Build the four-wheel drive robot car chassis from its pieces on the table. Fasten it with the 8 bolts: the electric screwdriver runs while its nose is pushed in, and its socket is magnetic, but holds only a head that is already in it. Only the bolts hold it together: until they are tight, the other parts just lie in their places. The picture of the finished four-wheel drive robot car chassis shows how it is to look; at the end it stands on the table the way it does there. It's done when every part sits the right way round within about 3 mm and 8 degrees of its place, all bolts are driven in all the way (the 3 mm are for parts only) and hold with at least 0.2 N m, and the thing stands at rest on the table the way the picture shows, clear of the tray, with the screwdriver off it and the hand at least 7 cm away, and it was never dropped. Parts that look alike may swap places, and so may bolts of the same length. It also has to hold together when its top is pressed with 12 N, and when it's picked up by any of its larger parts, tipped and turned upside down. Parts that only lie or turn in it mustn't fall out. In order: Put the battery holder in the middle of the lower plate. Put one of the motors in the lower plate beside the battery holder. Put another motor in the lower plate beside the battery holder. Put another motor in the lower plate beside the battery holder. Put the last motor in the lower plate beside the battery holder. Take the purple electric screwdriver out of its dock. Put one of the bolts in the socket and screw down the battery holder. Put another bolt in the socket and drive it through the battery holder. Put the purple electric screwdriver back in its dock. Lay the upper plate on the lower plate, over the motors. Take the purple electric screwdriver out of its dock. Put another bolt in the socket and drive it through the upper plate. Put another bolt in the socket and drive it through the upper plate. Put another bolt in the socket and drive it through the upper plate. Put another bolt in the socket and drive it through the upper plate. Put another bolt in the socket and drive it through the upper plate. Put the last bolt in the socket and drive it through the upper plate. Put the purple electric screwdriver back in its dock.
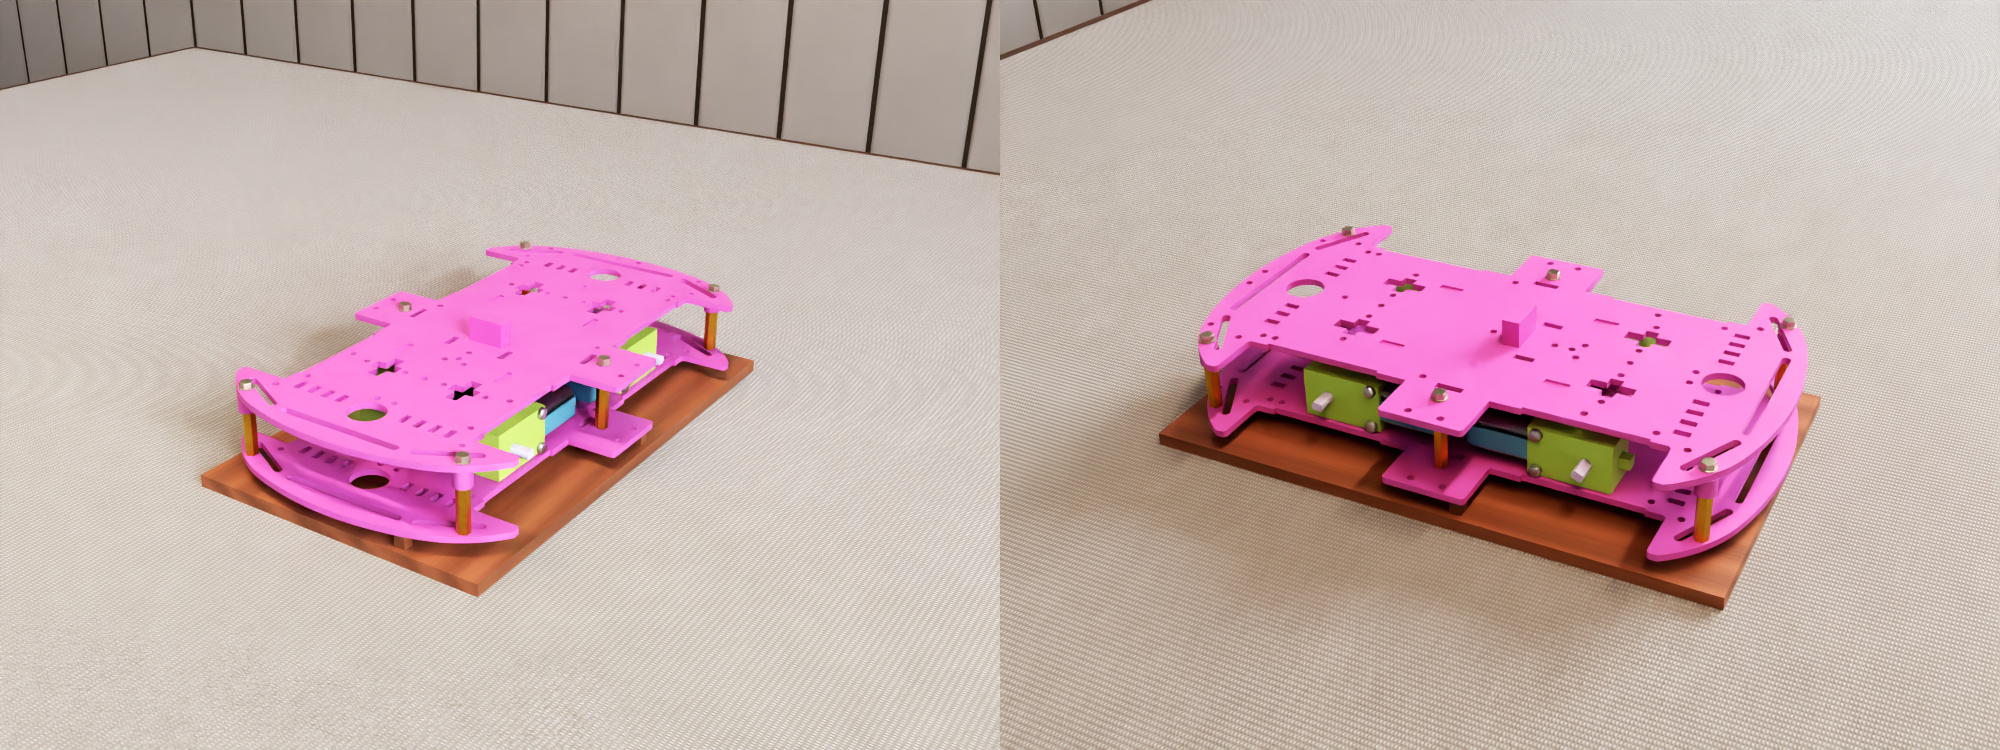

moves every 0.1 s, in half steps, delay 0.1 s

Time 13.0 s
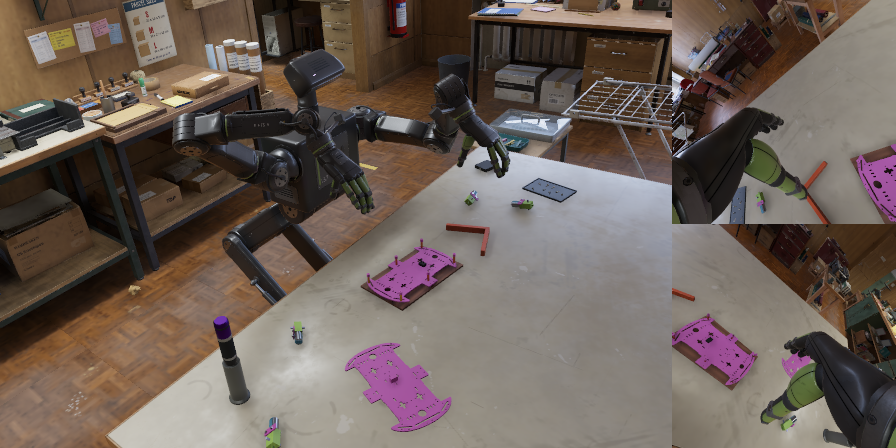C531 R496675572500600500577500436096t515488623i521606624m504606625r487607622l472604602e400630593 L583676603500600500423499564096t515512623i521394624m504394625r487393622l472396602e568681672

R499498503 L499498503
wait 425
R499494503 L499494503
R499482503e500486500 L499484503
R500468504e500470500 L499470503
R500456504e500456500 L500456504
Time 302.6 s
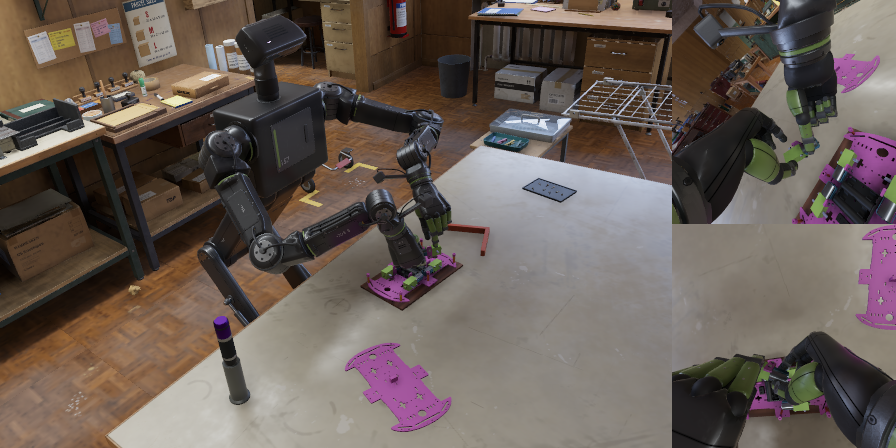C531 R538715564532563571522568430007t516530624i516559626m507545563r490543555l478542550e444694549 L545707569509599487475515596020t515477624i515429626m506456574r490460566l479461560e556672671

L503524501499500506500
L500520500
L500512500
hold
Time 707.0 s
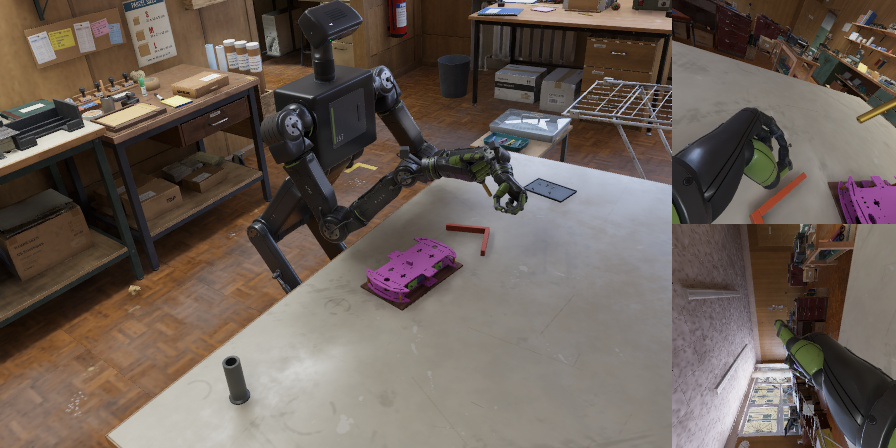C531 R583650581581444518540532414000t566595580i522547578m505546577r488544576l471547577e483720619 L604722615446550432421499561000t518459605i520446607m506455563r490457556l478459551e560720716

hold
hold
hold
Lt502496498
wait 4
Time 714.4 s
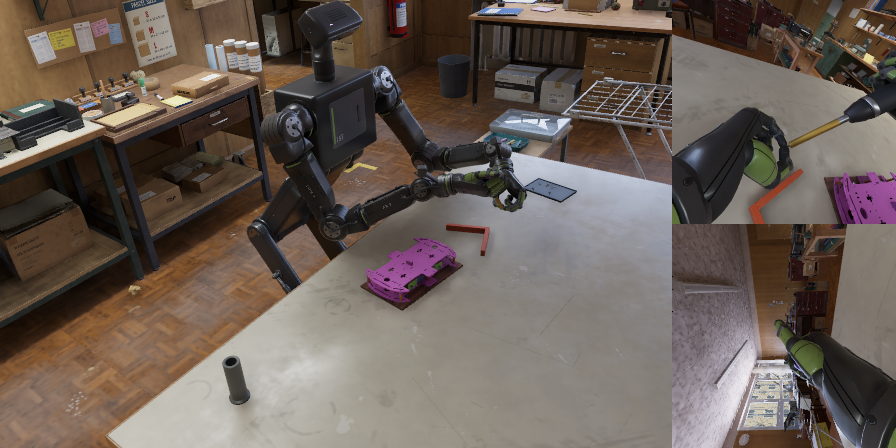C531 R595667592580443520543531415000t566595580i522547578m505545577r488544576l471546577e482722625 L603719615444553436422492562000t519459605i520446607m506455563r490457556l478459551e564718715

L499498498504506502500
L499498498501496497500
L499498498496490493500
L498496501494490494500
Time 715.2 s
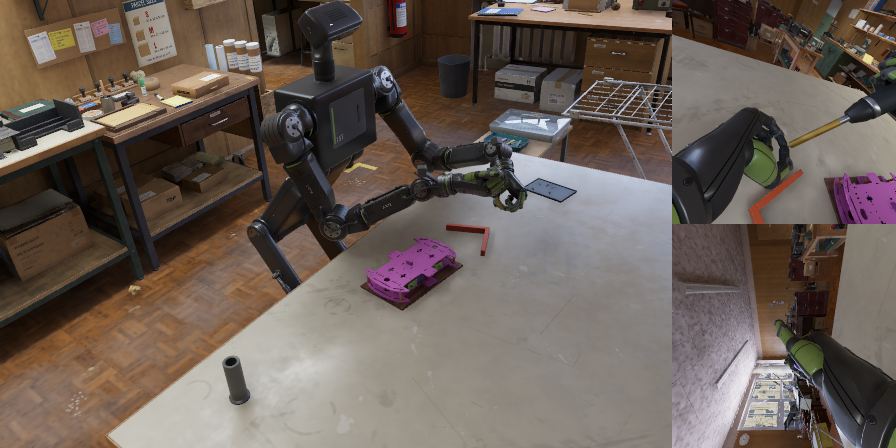C531 R595667592579443520543530415000t566595580i522547578m505545577r488543576l471546577e482722625 L603719615444552436422492562000t519459605i520446607m506455563r490457556l478459551e563718715

L500504504
L502506506
L500504504t500495498
L499502503t500496498i500503499
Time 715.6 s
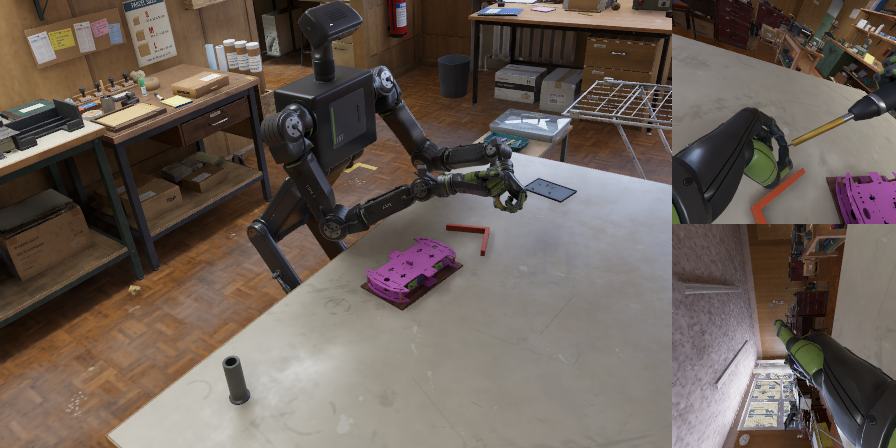C531 R595667592579443520543531415000t566595580i522547578m505545577r488543576l471546577e482722625 L604721616444553436422492562000t518458605i520448606m506455563r490457556l478459551e563718716

Lr500500501
Lt500496498i500504499
Lt500495498r499500500
hold
Li501504498
Lt501494497i501505498
hold
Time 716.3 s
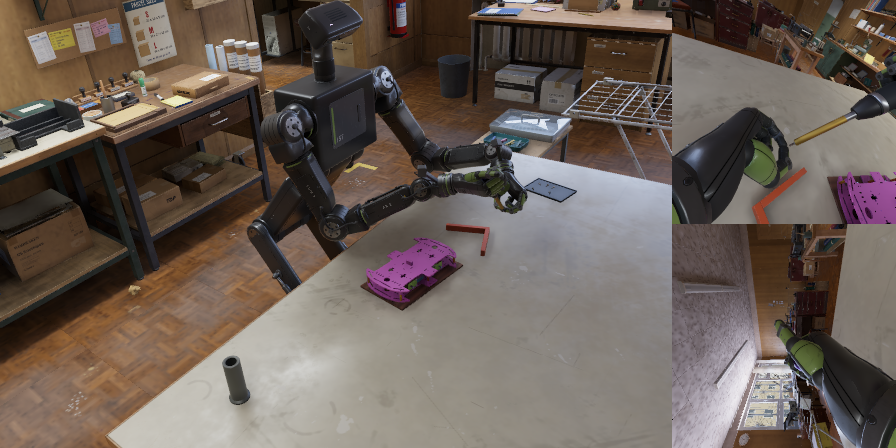C531 R595667592580443520543530415000t566595580i522547578m505545577r488543576l471546577e482722625 L604721616444552436422492562000t518458606i519448607m507455563r489457556l478459551e563718716

hold
Li501505497
hold
hold
Lt500493496
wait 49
Lt500495497i500504498m500500501l500500501
Lt500501498i500499499m500501505r501502503l501501503
Lt500507500i499493500m500502508r500501505l501502507
Lt500510501i499491500m500501507r500502506l501501505
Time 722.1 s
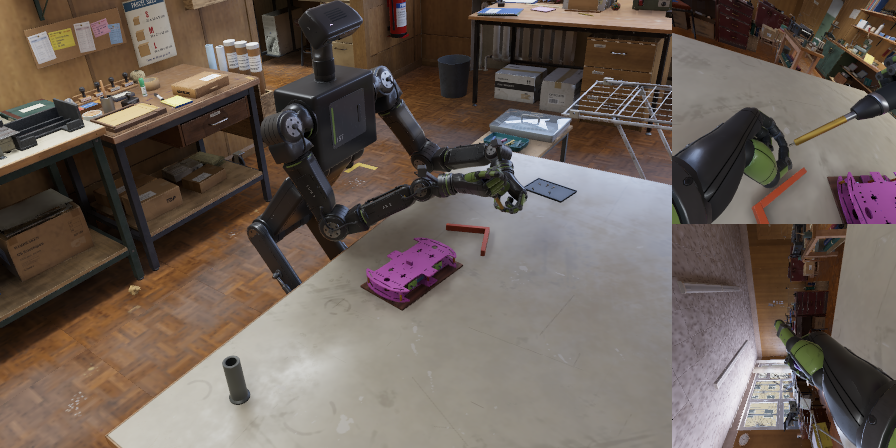C531 R595667592580443520543530415000t566595580i522547578m505545577r488543576l471546577e482722625 L604721616444552436422492562000t518458606i520448607m507456565r490458558l478459553e563718716

Lt499508501m500500506r500501504l500501503
Lt500504500m500500505r500500502l500500502
Lr500500502
Lr500500502
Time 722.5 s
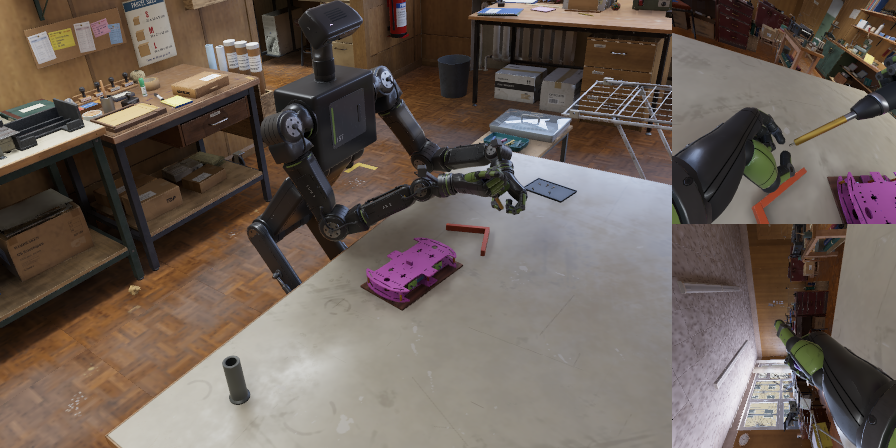C531 R595667592580443520543530415000t566595580i522547578m505545577r488543576l471546577e482722625 L604721616444552436422492562004t518467606i518439607m507457573r490459563l478461557e563718716

L499494503r500501503l501500501
L504490510r500500502
R496492498 L511482517l500500501
R491484494 L515472528r500500501
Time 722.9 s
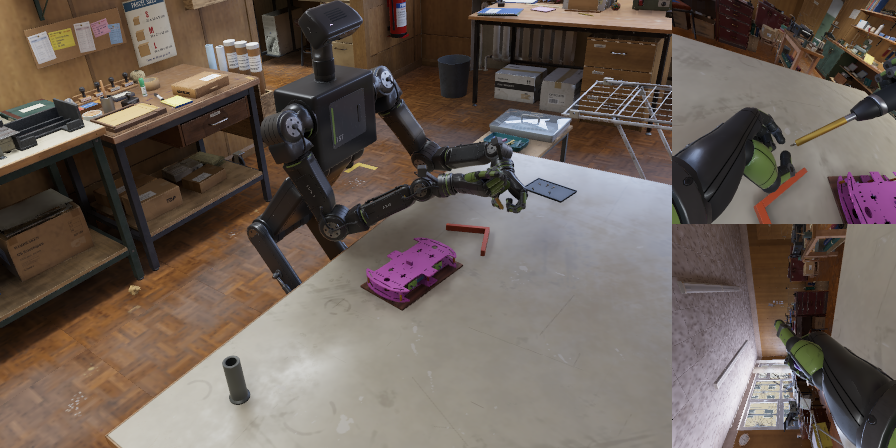C531 R595667592580443520543531415000t566595580i522547578m505545577r488543576l471546577e482722625 L605720618444552436422492562004t518467606i518439607m507457574r490460566l479461559e563718717

R484474489498500501500 L509472530506504494500
R477468486493500504500e486494448 L495478522514510481500
R470472490486502511500 L479482511521514470500
R465482501477502519500 L465486505527516464500
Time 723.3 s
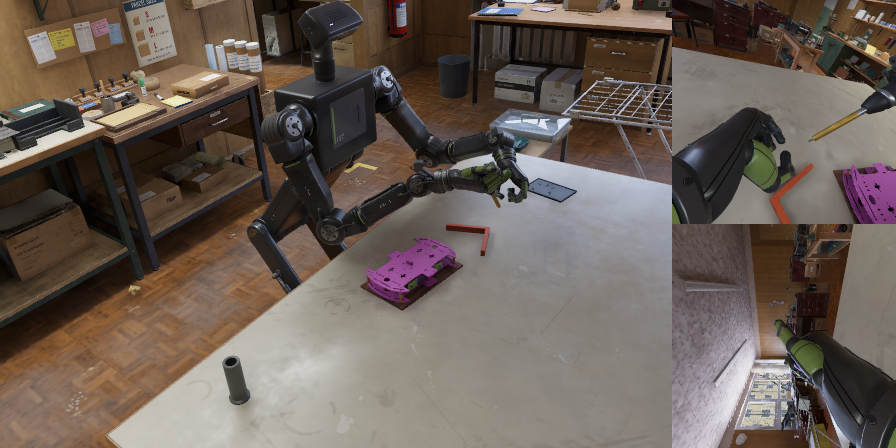C531 R591662590581446522542528414000t566595580i522547578m505545577r488543576l471546577e480721618 L606716623447562442424495565004t518467606i518439607m507457574r490460566l478460559e567716720

R465494513468502525500 L457488504529518463500
R467502516465502527500e456478424 L453492501529520463500
R470510517465502527500l500499499 L451494501530520462500
R470516517465502527500 L448492500531520459500
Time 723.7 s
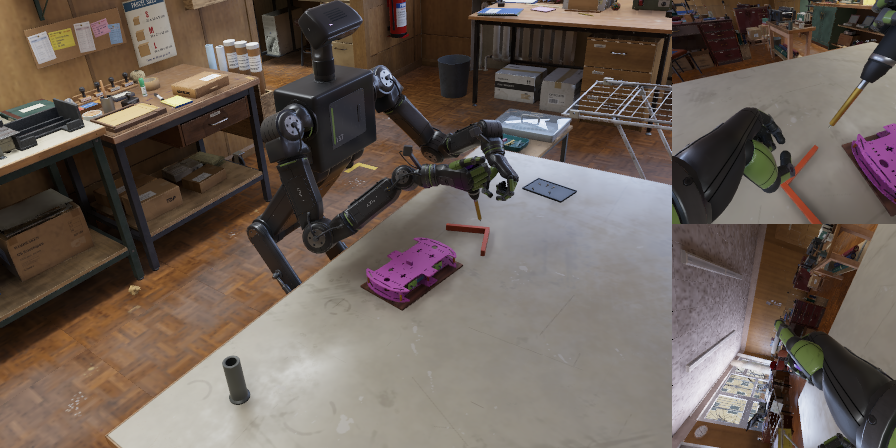C531 R585663592590468530536515408000t566595580i522547578m505545577r488543576l471546577e472719603 L598715625462585465433501574004t518467606i518439607m507457574r490460566l478460559e572712721

R471522518467502526500e464476447 L450492499529518460500
R475526516468502525500 L451492501529518463500
R481532512476500518500 L453494501525516468500
R485538507489500509500 L462496500521514473500
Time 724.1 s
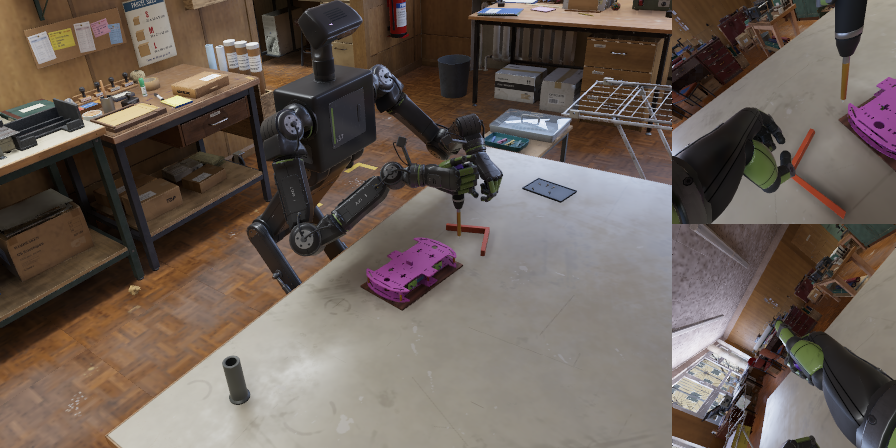C531 R579670596594493533533499406000t566595580i522547578m505545577r488543576l471546576e463714592 L588714626486598489445502583004t518467606i518439607m507457574r490460566l478460559e577708717

R490536504496500505500 L471498499516512480500
R495526503 L481496500511508488500
R499514503 L489496502506504494500
R499504503
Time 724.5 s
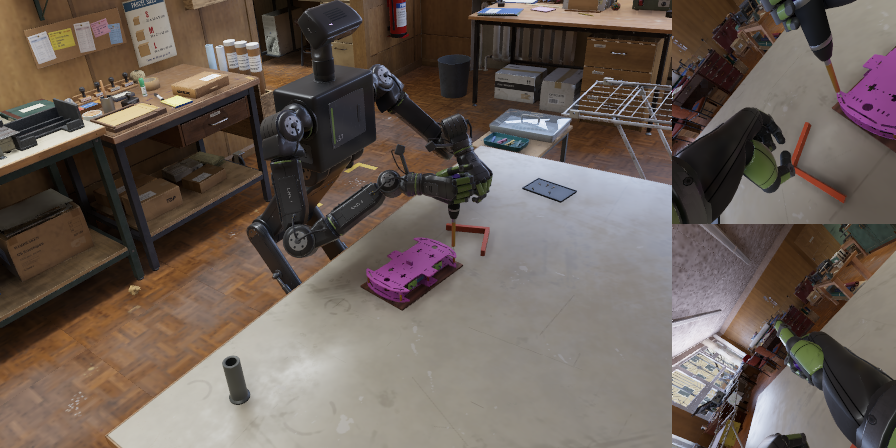C531 R578677596594497533533497406000t566595580i522547578m505545577r488543576l471546576e458716594 L583714626499600499451500587004t518467606i518439607m507457574r490460566l478460559e578706712

hold
hold
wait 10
R498498501
R499502503
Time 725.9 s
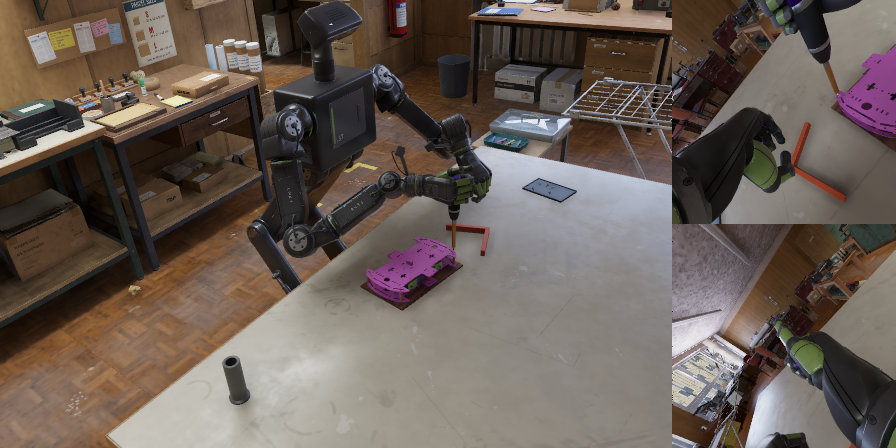C531 R578678597594497533533497406000t566595580i522547578m505545577r488543576l471546576e458716594 L583714626500600500451500587004t518467606i518439607m507457574r490460566l478460559e579705712

R502504503
R502504503
R499504503
R498502501e498498497
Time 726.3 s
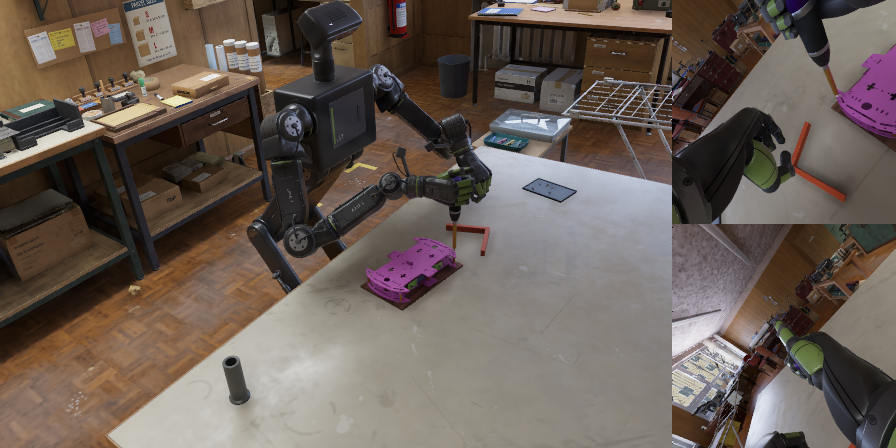C531 R579679597594497533533497406000t566595580i522547578m505545577r488543576l471546576e458717595 L583714626500600500451500587004t518467606i518439607m507457574r490460566l478460559e579705712

R498500501
R498502501
hold
R498500501
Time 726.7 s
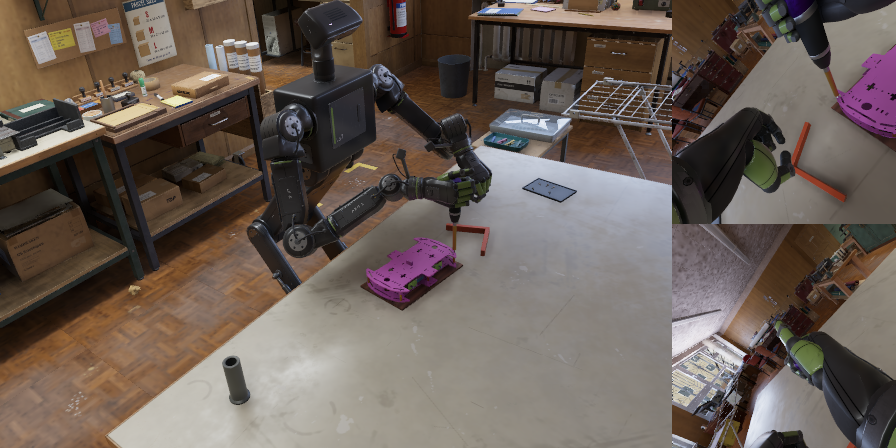C531 R579680597594497533533497406000t566595580i522547578m505545577r488543576l471546576e458717596 L583714626500600500451500587004t518467606i518439607m507457574r490460566l478460559e579705712

R498502501
hold
R498496501l500499498
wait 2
Rr500500497
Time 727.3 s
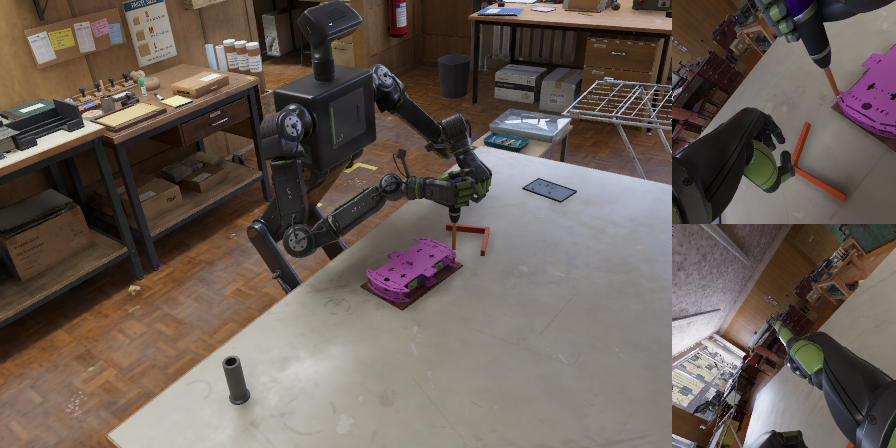C531 R579680597594497533533497406000t566595580i522547578m505545577r488543576l471545576e458717595 L583714626500600500451500587004t518467606i518439607m507457574r490460566l478460559e579705712

hold
hold
hold
Ri500500496m500500496
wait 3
Ri501500496r500500497
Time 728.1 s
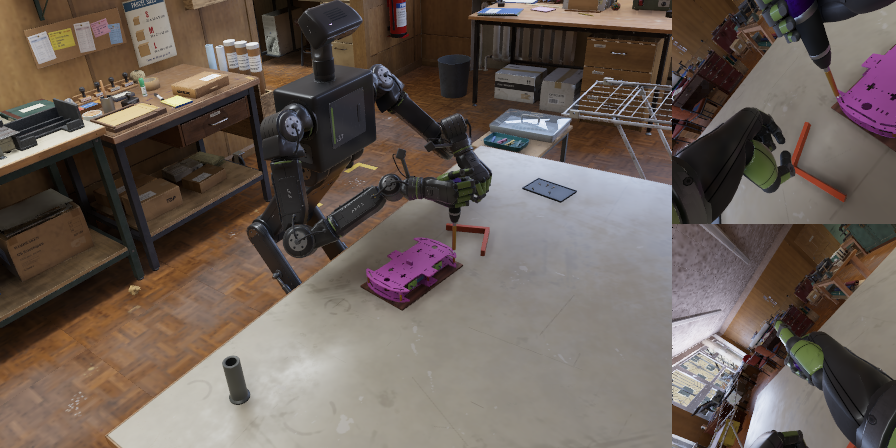C531 R579680597594497533533497406000t566595580i522547578m505545577r488543576l471545576e458717596 L583714626500600500451500587004t518467606i518439607m507457574r490460566l478460559e579705712

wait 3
R498498501
R500498500
R501500502
hold
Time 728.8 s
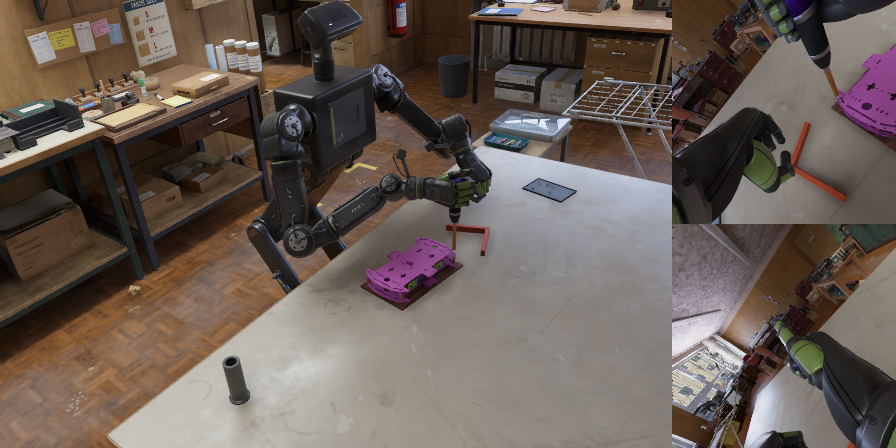C531 R579680597594497533533497406000t566595580i522547577m505545577r488543576l471545576e458717596 L583714626500600500451500587004t518467606i518439607m507457574r490460566l478460559e579705712

R498500501
R497500499
R496500498
R499500498
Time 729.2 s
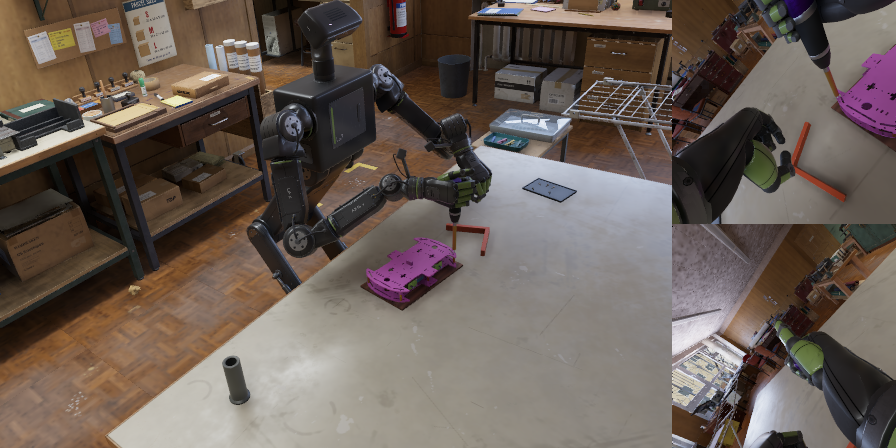C531 R579680597594497533533497406000t566595580i522547577m505545577r488543576l471545576e458717595 L583714626500600500451500587004t518467606i518439607m507457574r490460566l478460559e579705712

R501500497
R502500499
R501498502
hold
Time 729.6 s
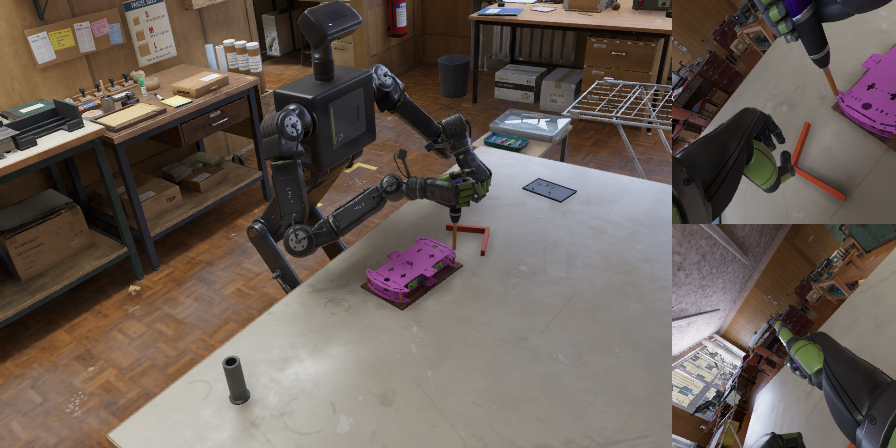C531 R579680596594497533533497406000t566595580i522547577m505545577r488543576l471545576e458717595 L583714626500600500451500587004t518467606i518439607m507457574r490460566l478460559e579705712

R498498504
R496496505
R493496504
R494498502
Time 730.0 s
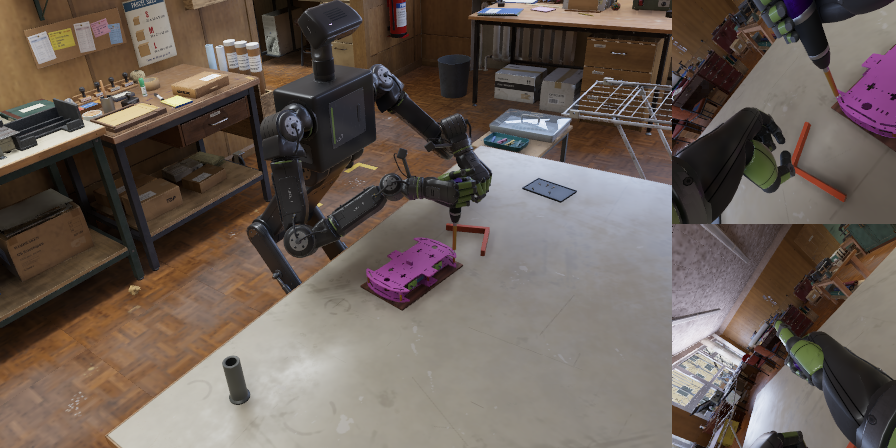C531 R579680597594498533533497406000t566595580i522547577m505545577r488543576l471545576e459717595 L583714626500600500451500587004t518467606i518439607m507457574r490460566l478460559e579705712

R496498498
R498498497
R500498496
R501498497
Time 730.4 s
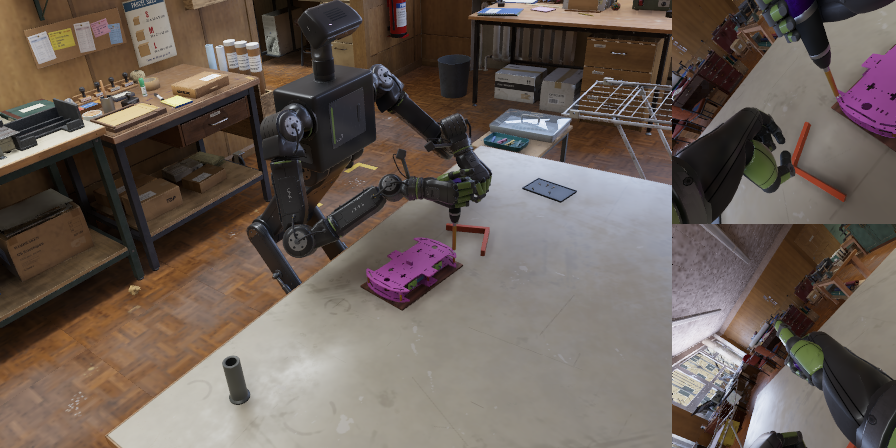C531 R579680597594497533533497406000t566595580i522547577m505545577r488543576l471545576e458717596 L583714626500600500451500587004t518467606i518439607m507457574r490460566l478460559e579705712

R499498503
hold
hold
hold
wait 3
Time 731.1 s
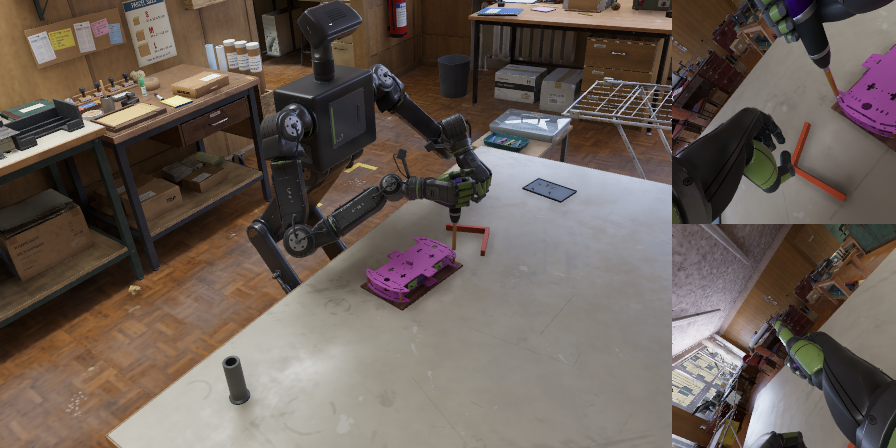C531 R579680597594497533533497406000t566595580i522547577m505545577r488543576l471545576e458717596 L583714626500600500451500587004t518467606i518439607m507457574r490460566l478460559e579705712

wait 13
R497498499
R499498498
hold
R501498502
hold
R499498503
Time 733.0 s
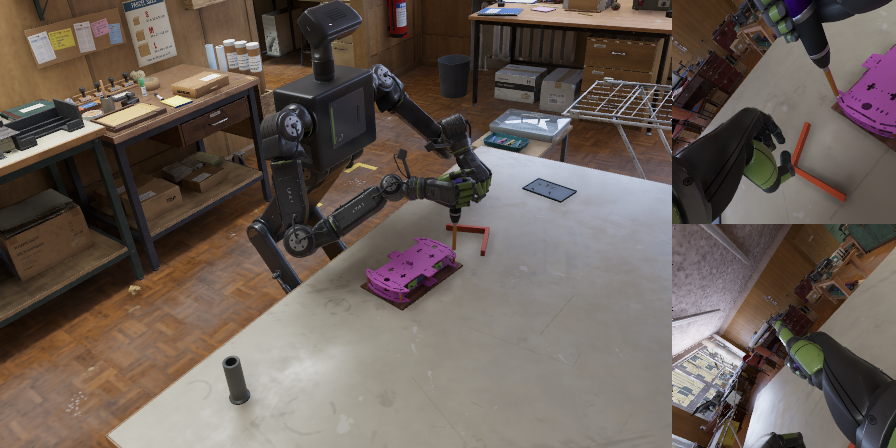C531 R579680596594497533533497406000t566595580i522547577m505545577r488543576l471545576e458717595 L583714626500600500451500587004t518467606i518439607m507457574r490460566l478460559e579705712

R498498504
R496498505
R495498503
R494498499
hold
